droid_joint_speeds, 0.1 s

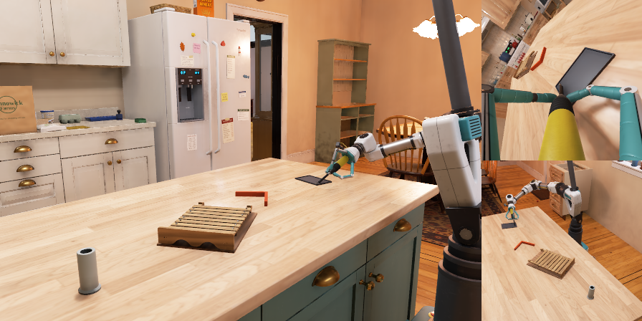R joints 86 71 -93 88 -24 53 -105, 641 -203 35, 20 88 -44, 3 -45 -89, 19, tips 0 -16 166, 14 8 166, -14 9 165. Torso joints 168. Base. Camera -257 1259 446, 69 -69 -20, -71 -71 -1

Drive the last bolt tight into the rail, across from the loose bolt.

[0.00, -0.02, 0.00, 0.02, -0.01, -0.03, 0.02, 0.97, 0.000, 0.000, 0.000, 0.000, 0.000, 0.000, 0.000, 0.000, 0.000, 0.000, 0.000, 0.000, 0.00]
